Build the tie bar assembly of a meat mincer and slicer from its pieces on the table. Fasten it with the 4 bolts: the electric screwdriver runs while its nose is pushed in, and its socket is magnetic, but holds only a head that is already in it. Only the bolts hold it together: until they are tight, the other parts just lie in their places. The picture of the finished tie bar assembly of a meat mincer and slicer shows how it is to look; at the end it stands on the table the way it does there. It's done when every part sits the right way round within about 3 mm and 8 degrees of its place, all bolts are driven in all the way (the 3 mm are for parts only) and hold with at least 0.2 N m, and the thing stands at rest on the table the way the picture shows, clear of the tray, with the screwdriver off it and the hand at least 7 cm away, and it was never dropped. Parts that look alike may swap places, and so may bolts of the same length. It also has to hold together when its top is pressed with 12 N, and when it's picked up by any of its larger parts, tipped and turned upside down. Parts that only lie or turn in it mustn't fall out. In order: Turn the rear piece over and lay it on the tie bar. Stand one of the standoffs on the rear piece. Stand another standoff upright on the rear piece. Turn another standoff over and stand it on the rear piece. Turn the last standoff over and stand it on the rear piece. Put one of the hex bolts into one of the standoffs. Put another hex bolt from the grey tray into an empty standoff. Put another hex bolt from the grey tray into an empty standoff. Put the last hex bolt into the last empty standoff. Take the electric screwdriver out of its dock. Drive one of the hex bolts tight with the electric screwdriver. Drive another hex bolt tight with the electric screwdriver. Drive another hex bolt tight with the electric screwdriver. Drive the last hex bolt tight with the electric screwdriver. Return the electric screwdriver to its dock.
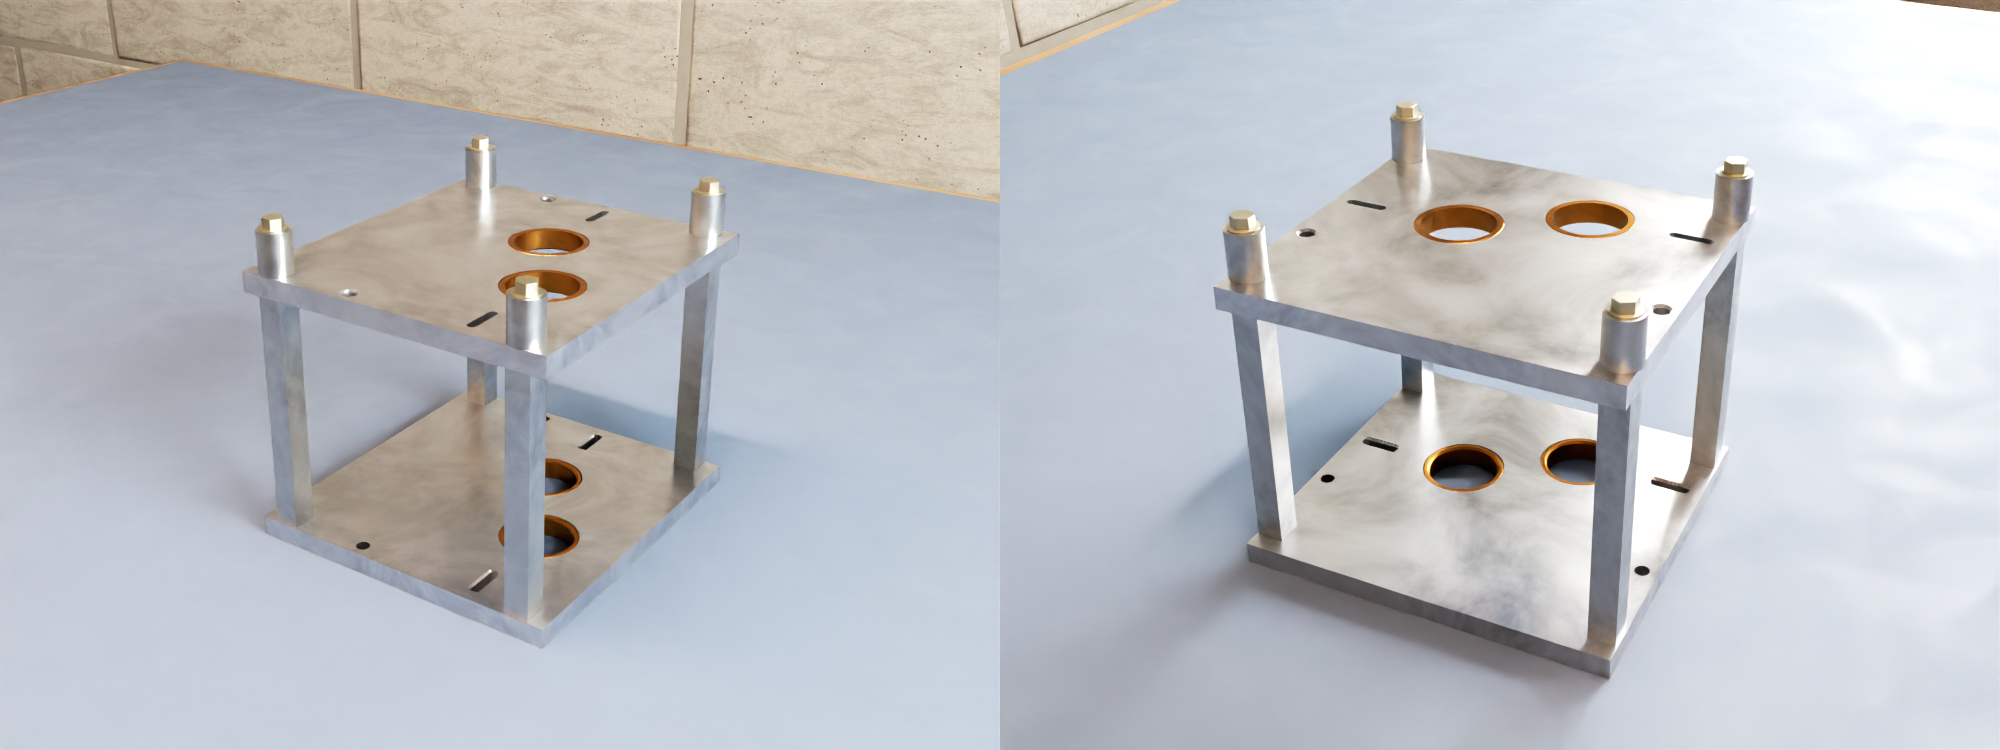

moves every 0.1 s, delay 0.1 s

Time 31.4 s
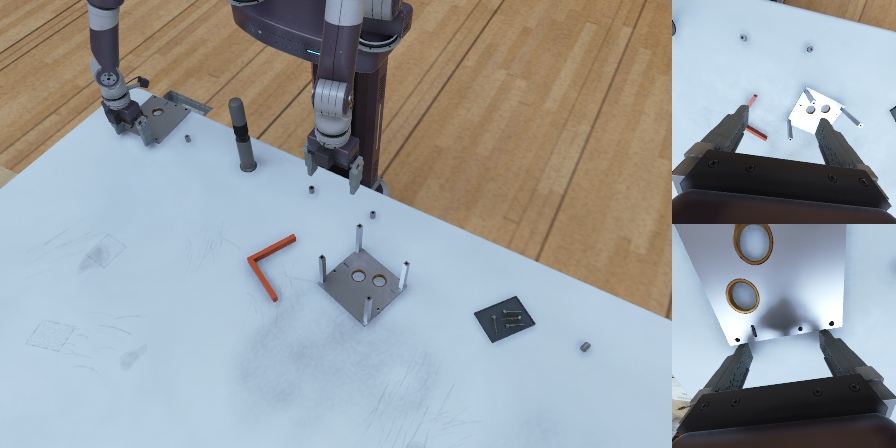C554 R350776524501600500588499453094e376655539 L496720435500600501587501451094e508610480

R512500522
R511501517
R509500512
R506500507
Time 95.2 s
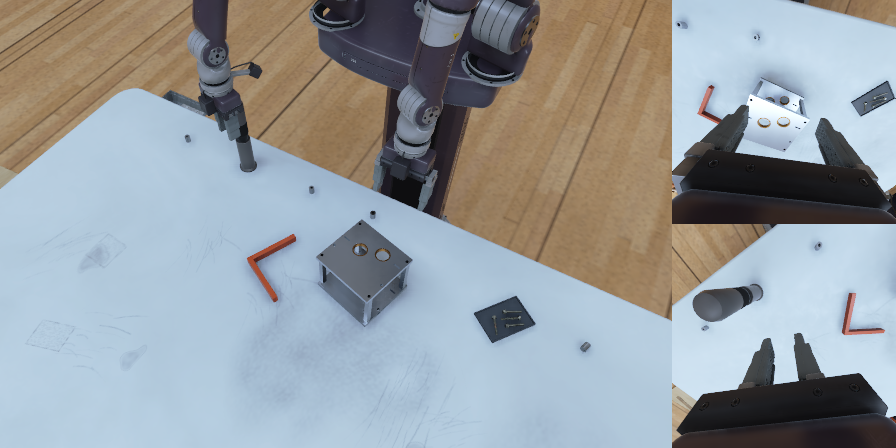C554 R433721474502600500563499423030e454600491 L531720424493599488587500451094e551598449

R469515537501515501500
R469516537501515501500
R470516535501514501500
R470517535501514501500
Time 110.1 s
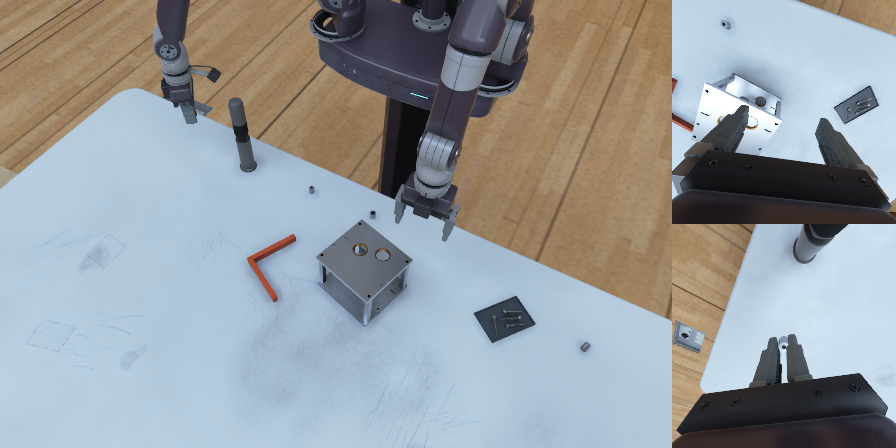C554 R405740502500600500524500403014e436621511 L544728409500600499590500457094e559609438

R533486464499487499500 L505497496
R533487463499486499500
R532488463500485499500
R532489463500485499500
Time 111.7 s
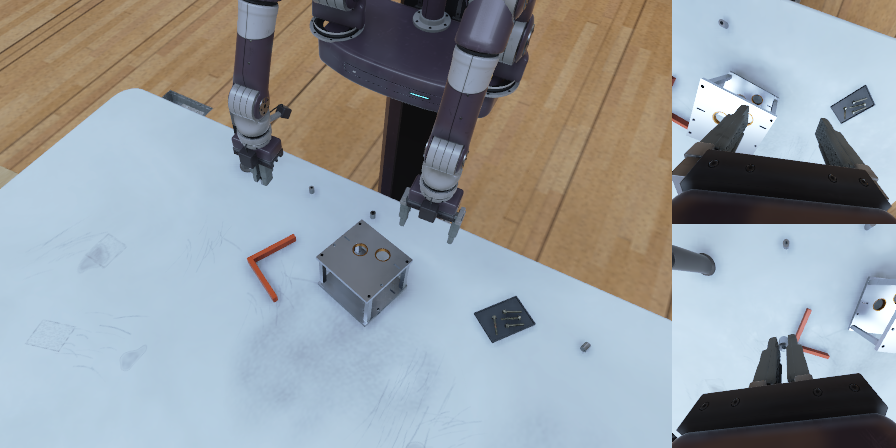C554 R458729441500600501590501456014e472612475 L545728408500600500591500458094e559608437

R533501464499487499500
R532501464499488500500
R532503463499489500500
R533505462499489500500
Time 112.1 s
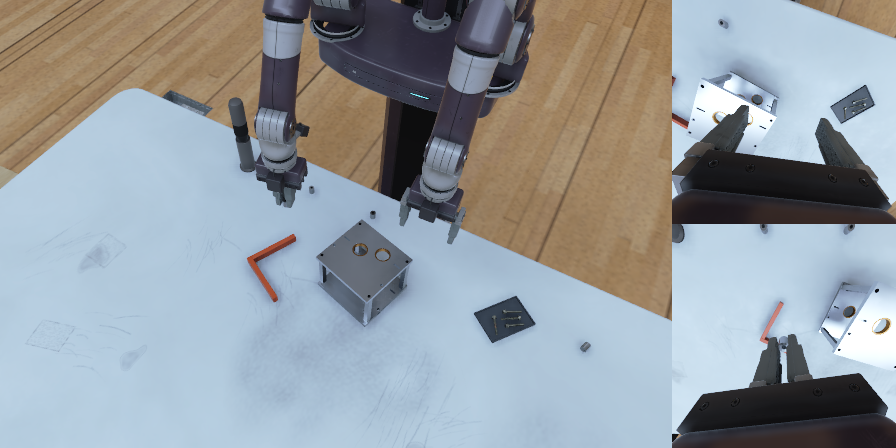C554 R471729426500600501597501474014e481616468 L545728408500600500591501458094e559608437

R533508463499490499500
R531510464499491499500
R526513469499492500500
R520514477499494500500
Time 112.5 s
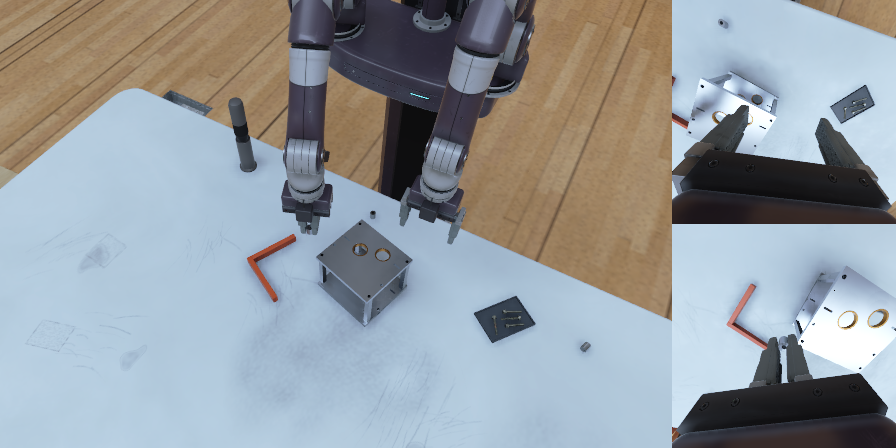C554 R485733410500600501599500488014e489625459 L545728408500600500591501458094e559608437

R514513485499496499500
R508510491499497499500
R503506496
hold
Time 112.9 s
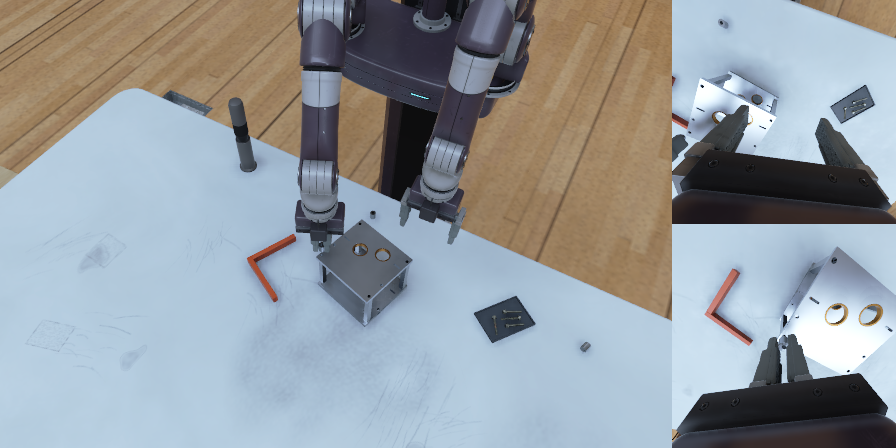C554 R490739404500600501600500494014e493633454 L546728408499600500591501458094e559608437

hold
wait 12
R500501501
R499503501
R499503501
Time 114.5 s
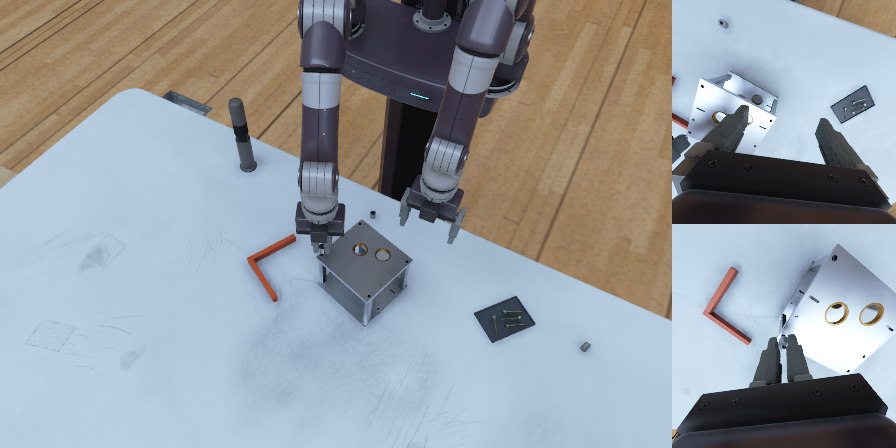C554 R490739404500600501600500494014e493634454 L546728408499600500591501458094e559608437

R499503501
R499504501
R500504501
R500502501
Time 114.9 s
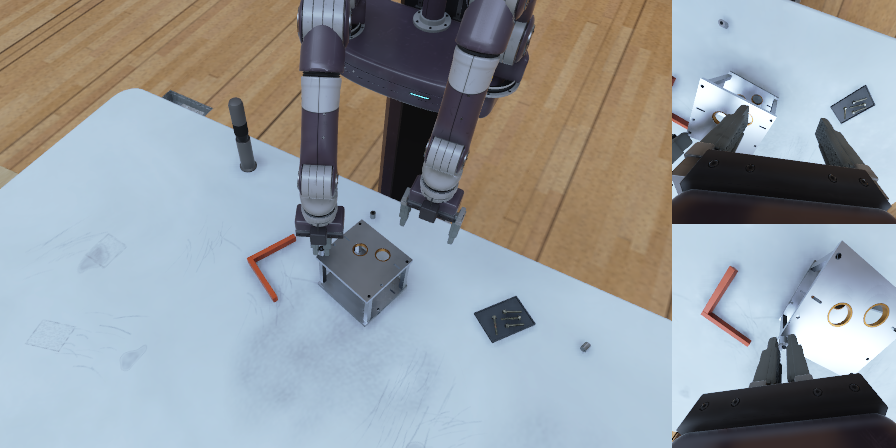C554 R490741404500600501600500494014e493636454 L546728408499600500591501458094e559608437

R500502501
R500502501
R500502501
R500502501
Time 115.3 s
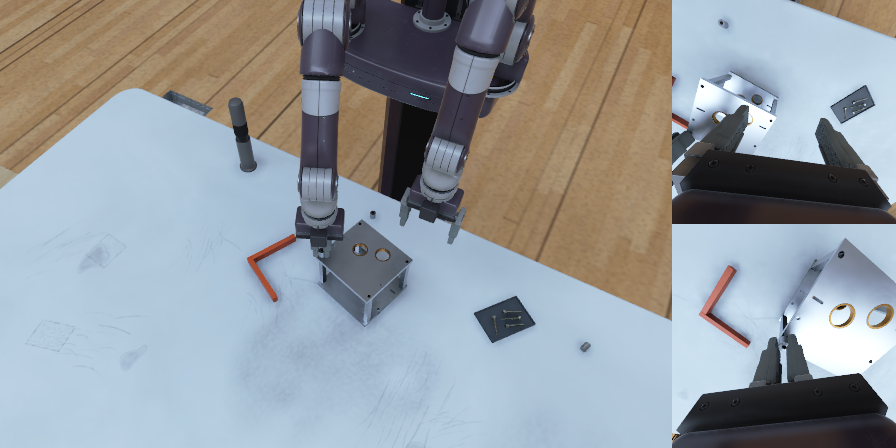C554 R490743403500600501600500494014e493637453 L546728408499600500591501458094e559608437

R500503502
R500499501
hold
hold
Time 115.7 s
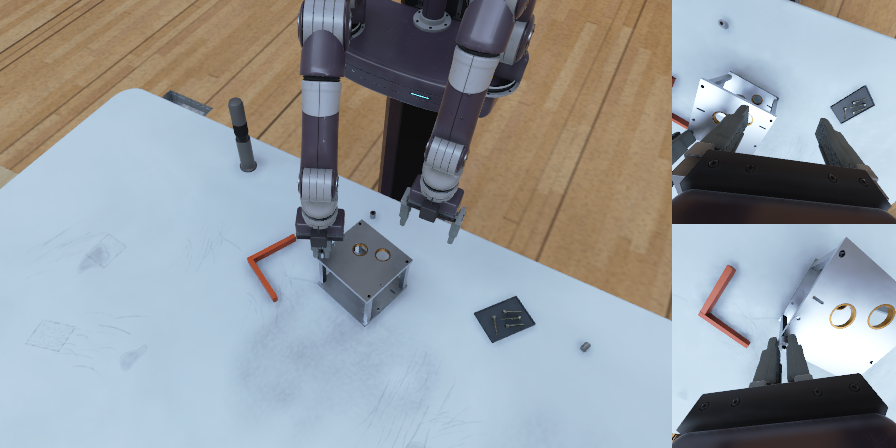C554 R490743404500600501600500494014e493637453 L546728408499600500591501458094e559608437

hold
hold
hold
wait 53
R500499502500500500514
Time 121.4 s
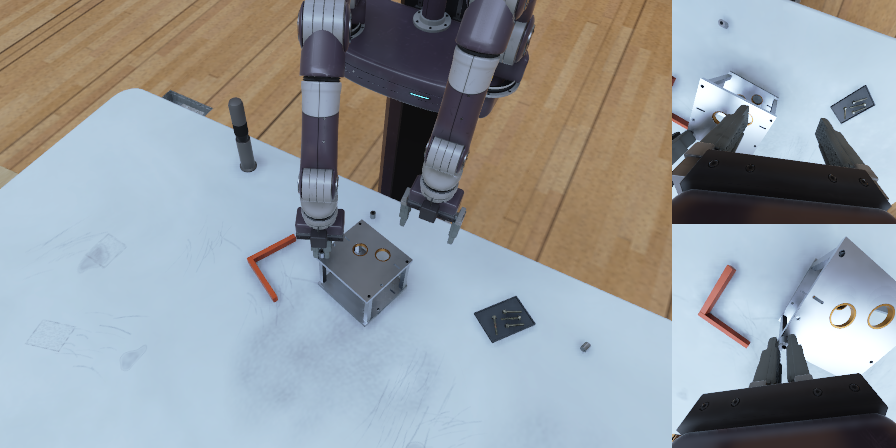C554 R490743403500600501600500494014e493637453 L546728408499600500591501458094e559608437

R500499502500500500511
R500499501
hold
R500498501
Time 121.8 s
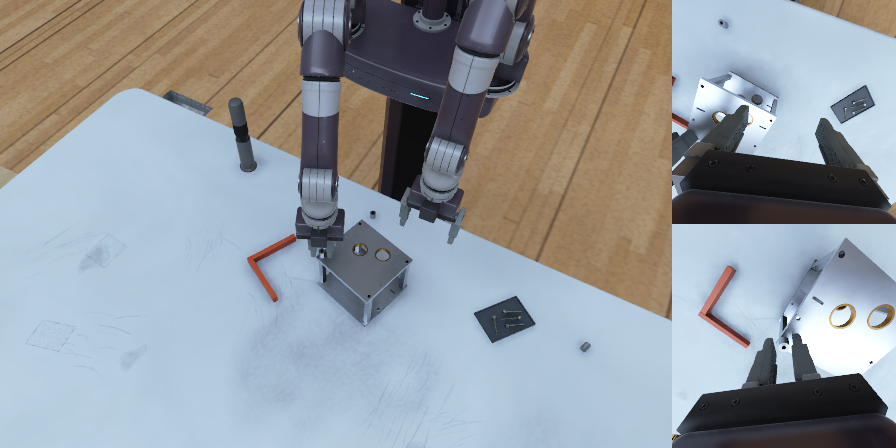C554 R490743403500600501600500494025e493637453 L546728408499600500591501458094e559608437

R500495502
R500490502
R500483501
R499479500
